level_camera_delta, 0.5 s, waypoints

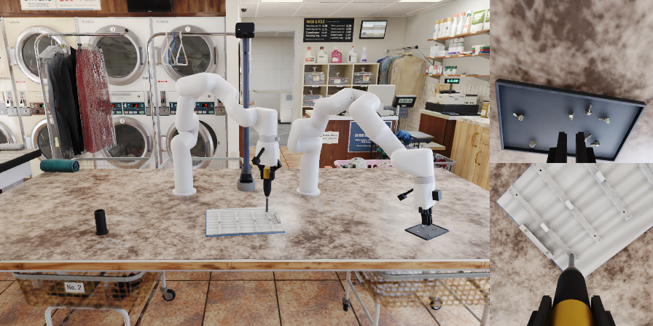R 98 438 1377, 0 100 0, -82 0 57, 36. L 729 574 1218, 14 98 -15, 76 -1 65, 8. Camera 627, 0 27 96, 100 0 0

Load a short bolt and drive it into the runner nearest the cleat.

R499505501500500500464 L500505499497499497501
